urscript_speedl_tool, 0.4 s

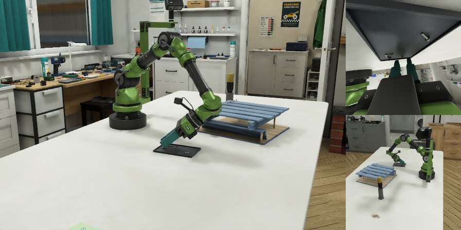R -29 399 1203, -77 64 6, -8 -1 -100, 20. Camera 430, 0 24 97, 100 0 0

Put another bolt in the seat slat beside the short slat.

speedl(in_tool([0.014, 0.001, 0.008, 0.00, 0.00, 0.00]), a=5)
rq_move(225)
